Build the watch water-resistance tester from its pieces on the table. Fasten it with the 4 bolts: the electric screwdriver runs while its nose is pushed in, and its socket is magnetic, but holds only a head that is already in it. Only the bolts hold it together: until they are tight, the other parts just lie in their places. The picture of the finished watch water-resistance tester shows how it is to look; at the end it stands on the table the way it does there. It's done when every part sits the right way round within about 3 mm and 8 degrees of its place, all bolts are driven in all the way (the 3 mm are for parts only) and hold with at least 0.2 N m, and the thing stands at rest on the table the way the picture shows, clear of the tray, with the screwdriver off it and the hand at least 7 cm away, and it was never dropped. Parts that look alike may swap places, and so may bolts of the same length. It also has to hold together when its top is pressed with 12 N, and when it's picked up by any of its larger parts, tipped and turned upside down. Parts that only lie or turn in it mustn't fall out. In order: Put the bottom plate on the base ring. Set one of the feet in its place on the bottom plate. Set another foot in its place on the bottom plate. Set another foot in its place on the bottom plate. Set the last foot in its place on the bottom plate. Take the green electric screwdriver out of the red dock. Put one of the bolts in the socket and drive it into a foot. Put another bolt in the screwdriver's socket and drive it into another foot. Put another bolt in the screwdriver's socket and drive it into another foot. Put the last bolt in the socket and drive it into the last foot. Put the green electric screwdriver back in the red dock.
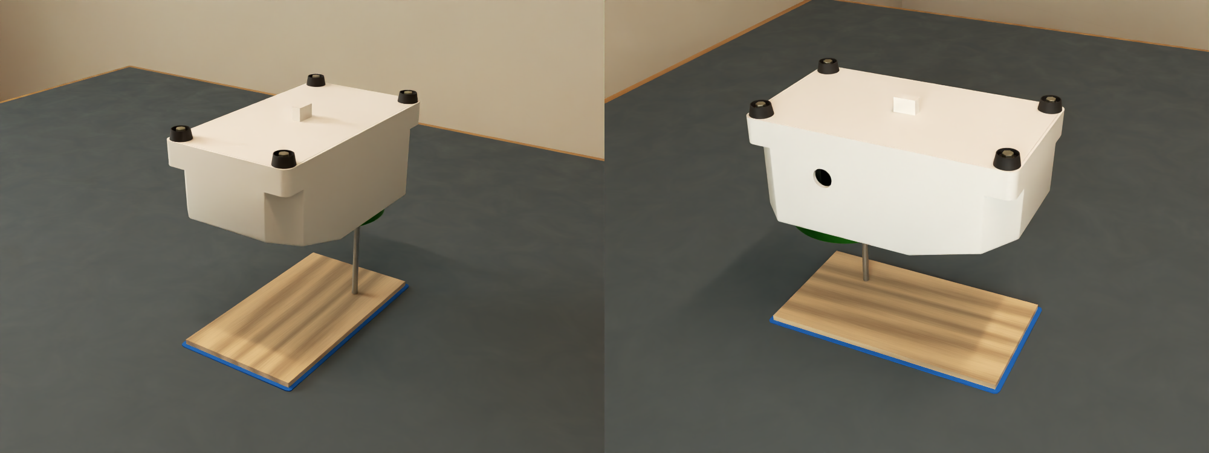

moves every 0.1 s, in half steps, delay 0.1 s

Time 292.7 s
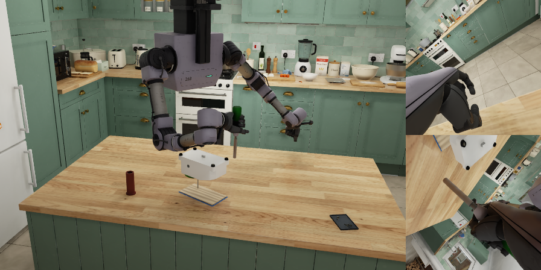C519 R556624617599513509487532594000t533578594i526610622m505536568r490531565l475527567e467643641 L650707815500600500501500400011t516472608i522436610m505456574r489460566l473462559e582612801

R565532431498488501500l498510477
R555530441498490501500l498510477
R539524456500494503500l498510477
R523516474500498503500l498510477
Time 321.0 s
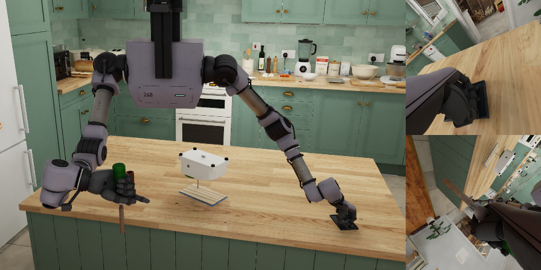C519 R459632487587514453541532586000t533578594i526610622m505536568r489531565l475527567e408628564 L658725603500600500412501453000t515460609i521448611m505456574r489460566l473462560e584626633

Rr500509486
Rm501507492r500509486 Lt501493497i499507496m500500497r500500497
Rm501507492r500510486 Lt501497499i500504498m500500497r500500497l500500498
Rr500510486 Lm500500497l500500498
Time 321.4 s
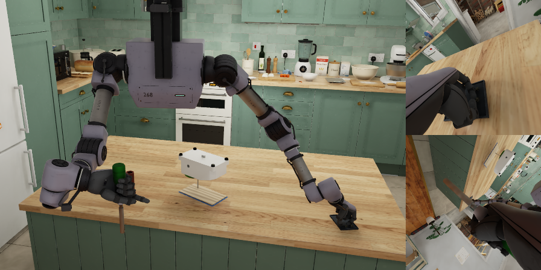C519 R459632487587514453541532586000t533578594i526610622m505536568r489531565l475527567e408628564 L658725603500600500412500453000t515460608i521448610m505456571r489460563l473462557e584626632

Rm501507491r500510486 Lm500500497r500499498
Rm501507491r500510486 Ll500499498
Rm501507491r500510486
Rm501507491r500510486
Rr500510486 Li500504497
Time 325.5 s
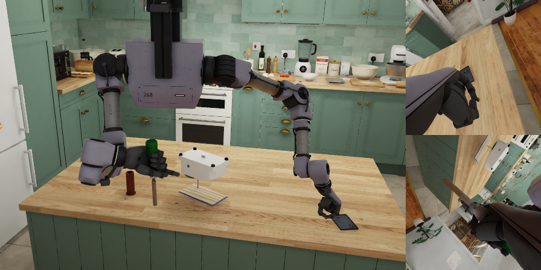C519 R480622512590512458537529588000t533578594i526610622m505536568r489531565l475527567e426639580 L629708590471596496407471478000t515460608i521449610m505456567r488459560l473461554e603594642

Rm501507492r500510486 L429484465494522525500
Rm501507492r500510487 L427484463494520525500
Rm501507492r500510487 L425484463494520525500
Rm501507492r500509486 L423482461493520523500
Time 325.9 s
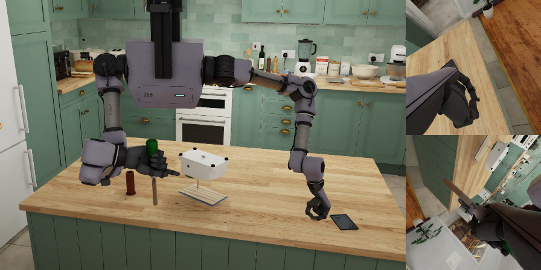C519 R480622512590512458537529588000t533578594i526610622m505536568r489531565l475527567e426639580 L613704583455589497411455493000t515460608i521449610m505456567r488459560l473461554e607586635

Rm501507491r500509486 L426482461493520523500
Rm501507491r500510486 L425482460494520525500
Rm501507491r500510487 L426484461494520525500
Rm501507492r500510487 L425486463493520523500
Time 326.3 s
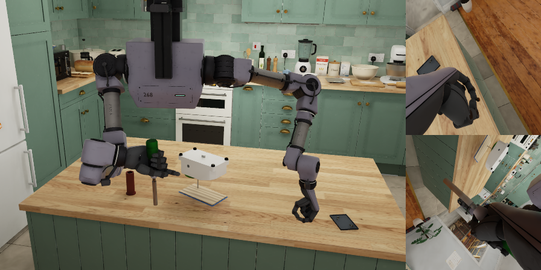C519 R480622512590512458537529588000t533578594i526610622m505536568r489531565l475527567e426639580 L596700575440580501420440507000t515460608i521449610m505456567r488459560l473461554e609583630

Rm501507492r500510487 L425486463493520523500
Rm501507492r500510486 L423486464493520523500
Rm501507492r500510486 L425484463493520523500
Rm501507492r500510486 L425484463493520523500
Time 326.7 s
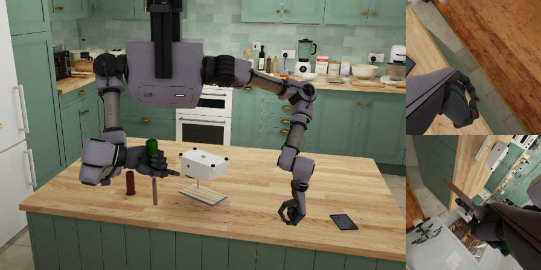C519 R480622512590512458537529588000t533578594i526610622m505536568r489531565l475527567e426639580 L580697568428569507433429522000t515460608i521449610m505456567r488459560l473461554e606592634

Rm501507491r500510487 L425484460493520523500
Rm501507491r500510487 L423482461493520523500
Rm501507491r500510487 L423482464494520525500
Rm501507492r500510486 L424482465496520524500
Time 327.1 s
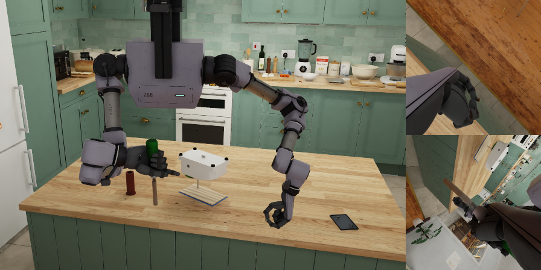C519 R480622512590512458537529588000t533578594i526610622m505536568r489531565l475527567e426639580 L563693560419557515450420534000t515460608i521449610m505456567r488459560l473461554e599607635

Rm501507492r500510486 L424482465495520522500
Rm501507492r500510487 L423484464493520523500
Rm501507492r500510487l498510477 L421486461493520523500
Rm501507492r500510487l498510477 L422486459493520523500
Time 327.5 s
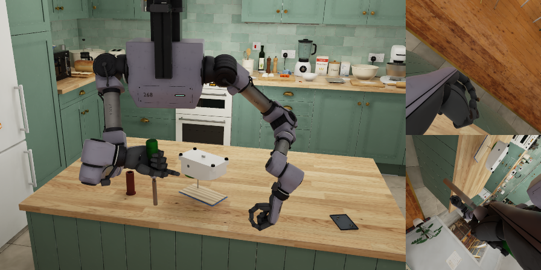C519 R480622512590512458537529588000t533578594i526610622m505536568r489531565l475527567e426639580 L547688553413543525470415543000t515460608i521449610m505456567r488459560l473461554e588622632

Rm501507492r500510486l498510477 L425484460493520523500
Rm501507491r500510486l498510478 L427484463493520523500
Rm501507491r500510486 L425484463495520522500
Rm501507491r500510487 L423486464495520522500
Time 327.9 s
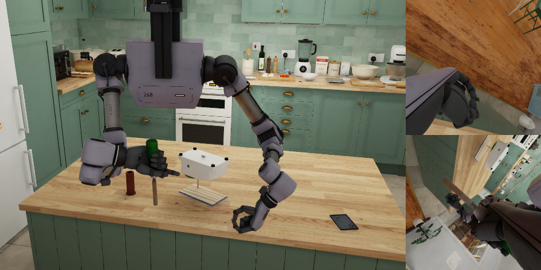C519 R480622512590512458537529588000t533578594i526610622m505536568r489531565l475527567e426639580 L531685546412530537492414551000t515460608i521449610m505456567r488459560l473461554e574636623

Rm501507492r500510487 L422486465495520522500
Rm501507492r500510487 L420484464493520523500
Rm501507492r500510486 L421482461493520523500
Rm501507492r500509486 L423482461493520521500
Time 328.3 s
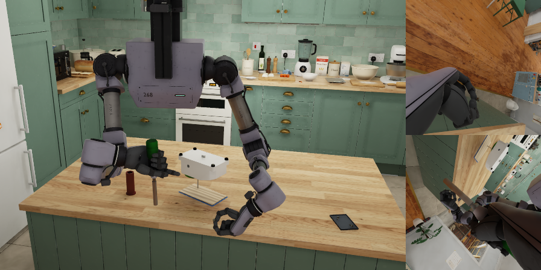C519 R480622512590512458537529588000t533578594i526610622m505536568r489531565l475527567e426639580 L514681538414517548514417554000t515460608i521449610m505456567r488459560l473461554e558645612

Rm501507492r500510486 L423480461493520521500
Rm501507492r500510487 L422480462493520523500
Rm501507491r500510487 L418480460493520523500
Rm501507491r500510487 L421484461495518522500
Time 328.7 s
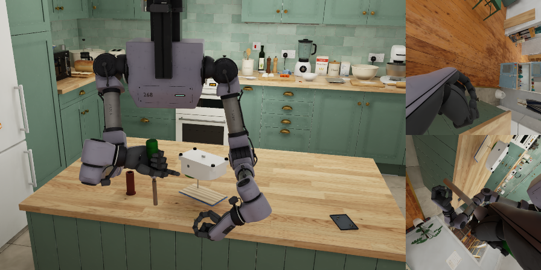C519 R480622512590512458537529588000t533578594i526610622m505536568r489531565l475527567e426639580 L498677531420506560536424554000t515460608i521449610m505456567r488459560l473461554e542647598

Rm501507491r500510487l498510477 L421484461495520522500
Rm501507492r500510487l498510477 L425486463493518521500
Rm501507492r500510487l498510477 L423484461492518522500
Rm501507492r500510487l498510478 L437488468494516518500
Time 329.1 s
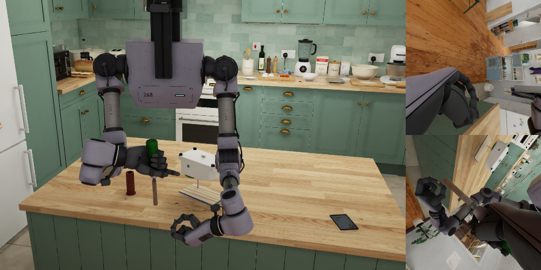C519 R480622512590512458537529588000t533578594i526610622m505536568r489531565l475527567e426639580 L482673523430496571555434551000t515460608i521449610m505456567r488459560l473461554e528644583

Rm501507492r500510487l498510478 L453490476496512514500
Rm501507492r500510487 L474496487498506507500
Rm501507492r500510487
Rm501507492r500510487
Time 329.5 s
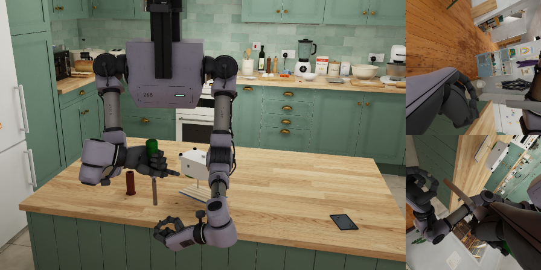C519 R480622511590512458537529588000t533578594i526610622m505536568r489531565l475527567e426639580 L472671518437491577566442547000t516460608i521449610m505456567r488459560l473461554e521637571

Rm501507491r500510487
Rm501507491r500509486 L500500500
Rm501507491r500509486
Rm501507492r500510487 Lt501497499 B495501504
Rm501507492r500510487 B485502513
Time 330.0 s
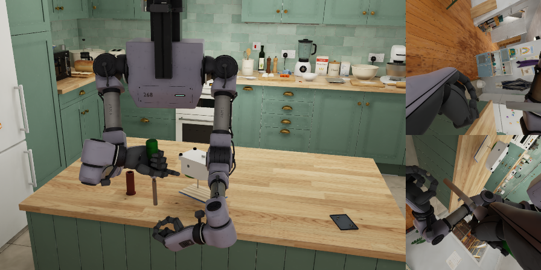C519 R480622512590512459537529588000t533578594i526610622m505536568r489531565l475527567e426639580 L471671518437491577566442547000t516460608i521449610m505456567r488459560l473461554e521637571

Rm501507492r500510487 B471504526
Rm501507492r500510487 B458506538
Rm501507492r500510487 B448507546
Rm501507492r500510487 B440508553
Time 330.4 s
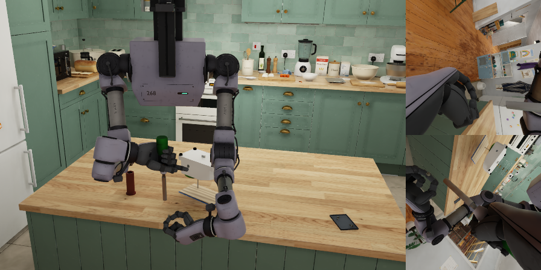C519 R490622523593512465531529591000t533578594i526610622m505536568r489531565l475527567e431639587 L481671529432491573563442552000t515460608i521449610m505456567r488459560l473461554e526637585

Rm501507492r500510487l498510477 B436508556
Rm501507492r500510487l498510477 B436507557
Rm501507492r500510487l498510478 B440507554
Rm501507491r500510487l498510478 B447506548
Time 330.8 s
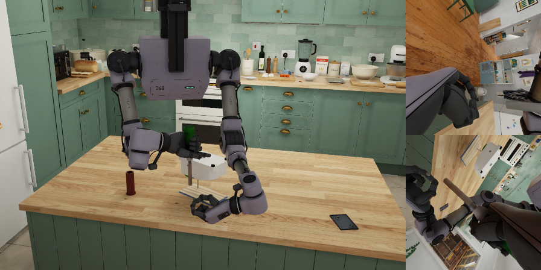C519 R511622554597512480516529594000t533578594i526610622m505536568r489531565l475527567e442639607 L501671558421491561554442561000t515460608i521449610m505456567r488459560l473461554e536637621

Rm501507491r500510487l498510478 B456505539
Rm501507492r500510487 B468504529
Rm501507492r500510487 B483503516
R499496493500500500500m501507492r500510487 B494503507
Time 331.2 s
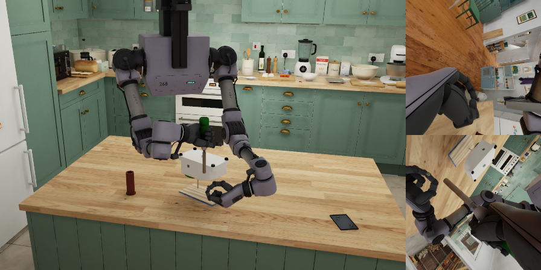C519 R523623580599512492504529596000t533578594i526610622m505536568r489531565l475527567e448639625 L512671584414491550545442567000t515460608i521449610m505456567r488459560l473461554e540638650

Rm501507492r500510487 B494508509
Rm501507492r500510487 B485518520
Rm501507492r500510487 B475529533
Rm501507492r500510487 B467538543
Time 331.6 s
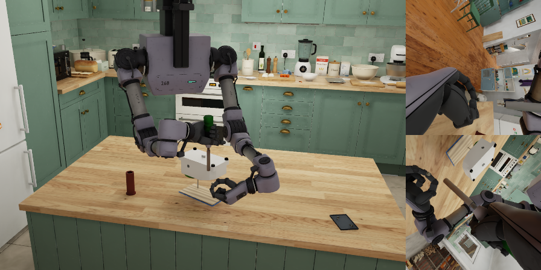C519 R527622584599512495501529596000t533578594i526610622m505536568r489531565l475527567e452639628 L517670587413491548544442569000t515460608i521449610m505456567r488459560l473461554e543637655

Rm501507492r500510487 B461543550
Rm501507492r500510487 B457546554
Rm501507492r500510487 B456547556
R500500503m501507492r500510487 B457546554
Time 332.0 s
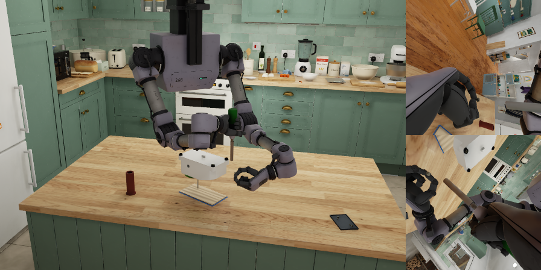C519 R556622618599511511486529595000t533578594i526610622m505536568r489531565l475527567e477639652 L545671620406491533532442575000t515460608i521449610m505456567r488459560l473461554e562637695

Rm501507491r500509487 B462542549
Rm501507491r500509487 B468536542
Rm501507492r500510487 B475528533
Rm501507492r500510487l498510478 B484518522
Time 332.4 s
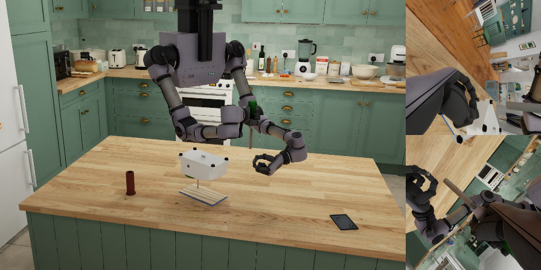C519 R575622649597511523474529592000t533578594i526610622m505536568r489531565l475527567e489639668 L563671649403491521522442578000t515460608i521449610m505456567r488459560l473461554e569637720

Rm501507492r500510487l498510478 B493508510
Rm501507492r500509487l498510478
Rm501507492r500509487l498510478
Rm501507492r500510487l498510478
